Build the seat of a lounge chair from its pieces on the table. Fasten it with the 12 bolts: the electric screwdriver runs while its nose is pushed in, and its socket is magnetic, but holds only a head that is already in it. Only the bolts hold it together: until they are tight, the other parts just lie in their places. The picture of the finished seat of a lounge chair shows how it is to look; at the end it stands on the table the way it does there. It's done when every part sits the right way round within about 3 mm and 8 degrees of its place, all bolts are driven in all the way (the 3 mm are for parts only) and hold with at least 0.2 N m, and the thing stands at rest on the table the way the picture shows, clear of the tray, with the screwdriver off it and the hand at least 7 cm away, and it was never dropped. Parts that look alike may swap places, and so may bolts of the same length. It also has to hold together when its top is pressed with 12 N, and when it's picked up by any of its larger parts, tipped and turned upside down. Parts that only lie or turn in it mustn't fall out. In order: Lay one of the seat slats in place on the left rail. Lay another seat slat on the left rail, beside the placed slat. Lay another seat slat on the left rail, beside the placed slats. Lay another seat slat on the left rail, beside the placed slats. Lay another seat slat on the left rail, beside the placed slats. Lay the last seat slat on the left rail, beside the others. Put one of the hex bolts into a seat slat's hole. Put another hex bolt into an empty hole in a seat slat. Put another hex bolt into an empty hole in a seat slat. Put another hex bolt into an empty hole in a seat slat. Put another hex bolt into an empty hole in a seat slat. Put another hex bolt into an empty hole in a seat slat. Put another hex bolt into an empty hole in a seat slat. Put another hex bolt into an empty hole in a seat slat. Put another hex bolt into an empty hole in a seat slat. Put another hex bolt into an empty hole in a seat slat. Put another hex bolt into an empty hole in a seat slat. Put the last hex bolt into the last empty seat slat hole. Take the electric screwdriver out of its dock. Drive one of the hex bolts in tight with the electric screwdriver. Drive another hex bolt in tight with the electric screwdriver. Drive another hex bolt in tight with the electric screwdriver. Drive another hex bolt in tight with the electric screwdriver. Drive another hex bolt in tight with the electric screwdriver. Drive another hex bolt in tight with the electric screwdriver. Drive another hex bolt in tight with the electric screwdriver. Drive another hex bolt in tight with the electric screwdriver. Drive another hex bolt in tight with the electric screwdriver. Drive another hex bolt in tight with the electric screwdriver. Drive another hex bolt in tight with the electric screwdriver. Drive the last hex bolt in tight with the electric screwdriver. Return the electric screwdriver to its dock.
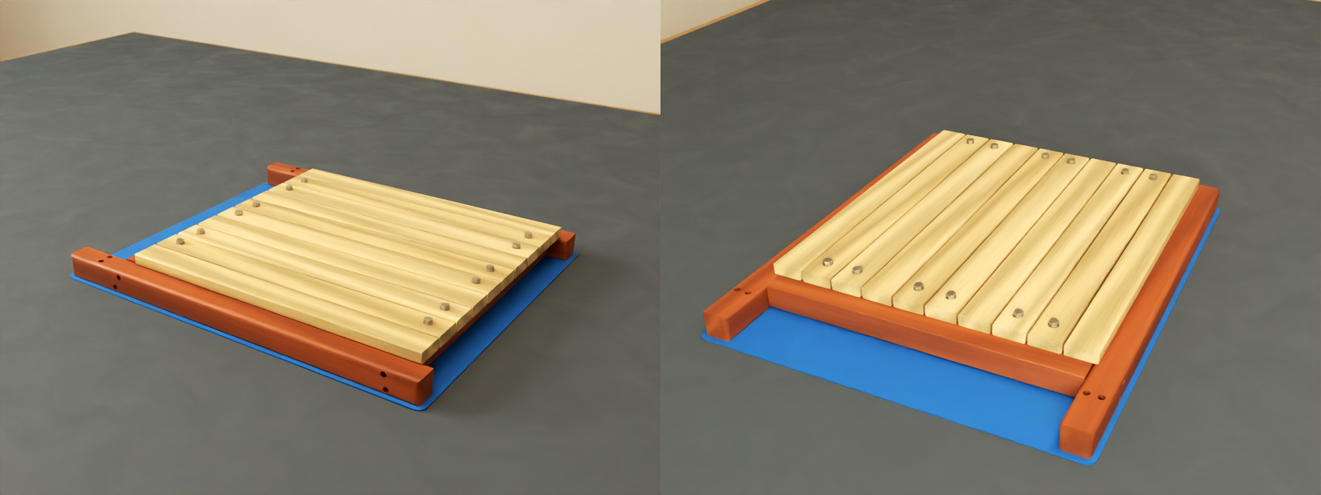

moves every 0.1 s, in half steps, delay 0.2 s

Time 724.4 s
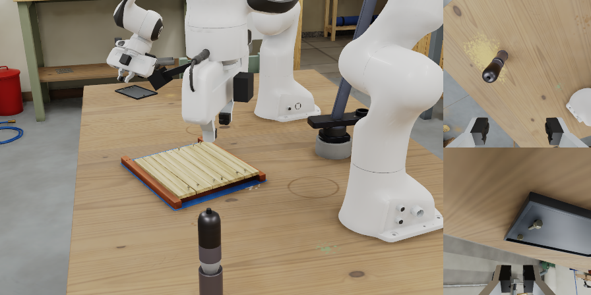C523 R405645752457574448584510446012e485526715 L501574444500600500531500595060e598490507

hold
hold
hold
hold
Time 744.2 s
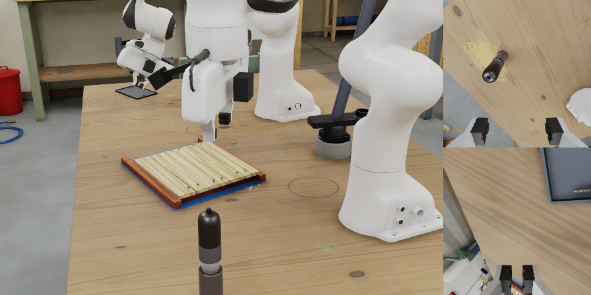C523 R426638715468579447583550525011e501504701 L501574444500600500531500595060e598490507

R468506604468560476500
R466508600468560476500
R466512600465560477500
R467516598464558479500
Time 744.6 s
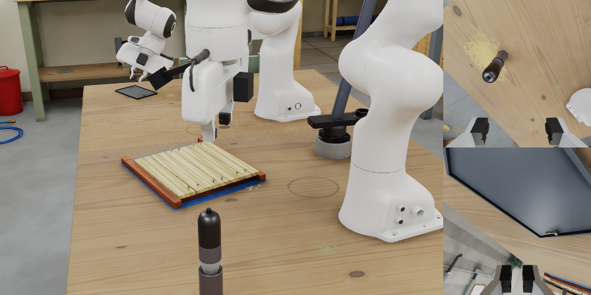C523 R419639737458574447591533475011e497510710 L501574444500600500531500595060e598490507

R474530588465552480500
R478538567469544482500
R488538537479528489500
R494526513491514496500
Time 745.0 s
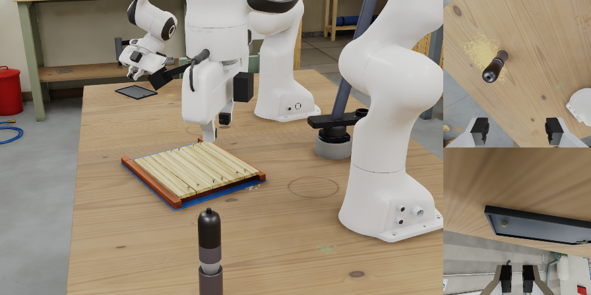C523 R413643756450568447576507436011e492520719 L501574444500600500531500595060e598490507

R497512501
hold
hold
hold
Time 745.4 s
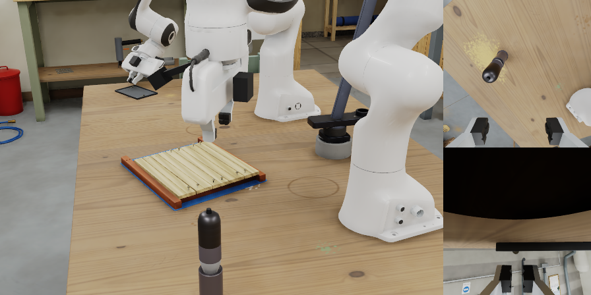C523 R412648759447566447570499428011e489526723 L501574444500600500531500595060e598490507

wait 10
R500502500
R502504501503500502500
R502508501504500505500
R500510500504500505500
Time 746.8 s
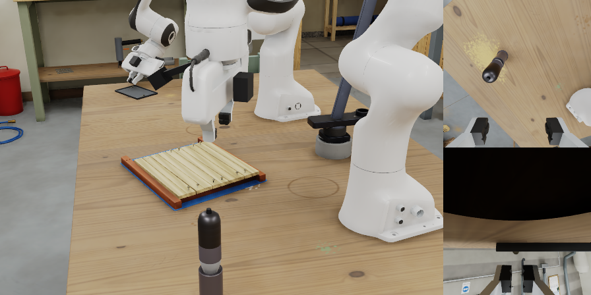C523 R412648759447567448570500429011e489526723 L501574444500600500531500595060e598490507

R500512500504500505500
R499508497506500506500
R502504501507500504500
R501500498505500503500
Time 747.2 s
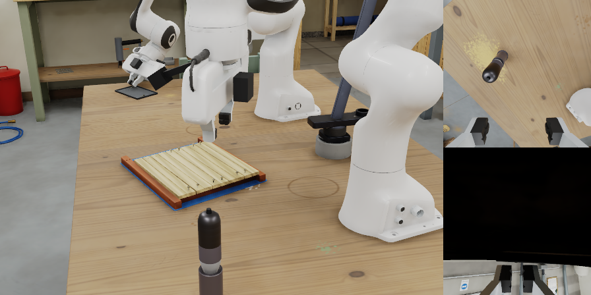C523 R412650759444566450570505429011e489527723 L501574444500600500531500595060e598490507

R501500498504502505500
R502500497504500505500
R505500496505500503500
R506498494
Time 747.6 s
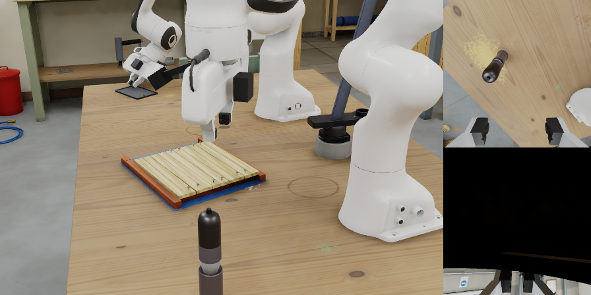C523 R412650759442566453569510429011e490526723 L501574444500600500531500595060e598490507

R506500494
R505500496
hold
hold
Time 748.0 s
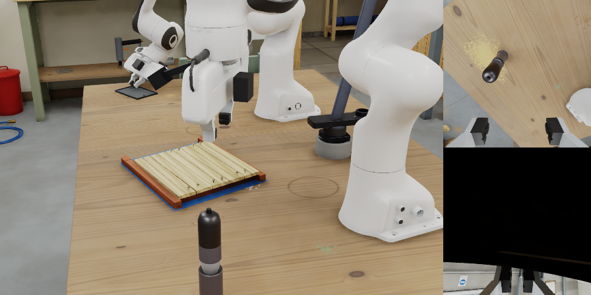C523 R413650758441566454569512429011e490525723 L501574444500600500531500595060e598490507

hold
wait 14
R500502500493506496500
R497502501483514486500
R496504502483514486500
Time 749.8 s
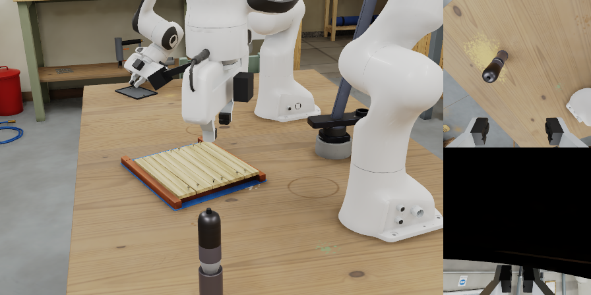C523 R413650758441566454569512429011e490525722 L501574444500600500531500595060e598490507

R496502502491506492500
R499504502
R499502502
hold
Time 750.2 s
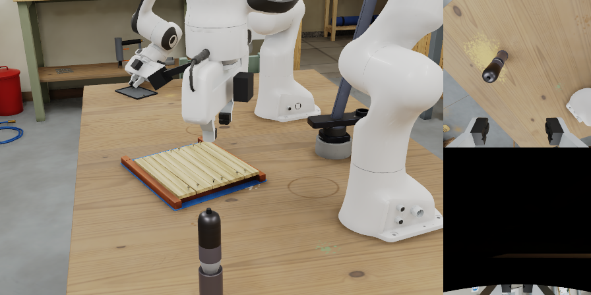C523 R413651758443566452564499423011e490526723 L501574444500600500531500595060e598490507

R499500502
hold
hold
hold
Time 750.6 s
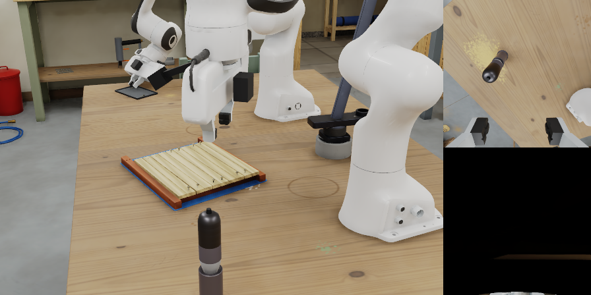C523 R413651758443566452564500423011e489527723 L501574444500600500531500595060e598490507

R500500500500500500489e506498506
hold
hold
hold
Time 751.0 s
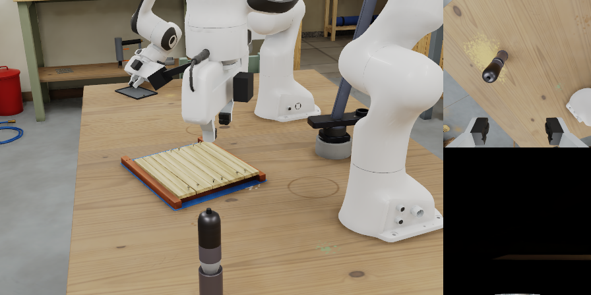C523 R413651758443566452564500423010e490527723 L501574444500600500531500595060e598490507

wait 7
R500494500
R500486500
R502470494507494504500
R504454486516480508500
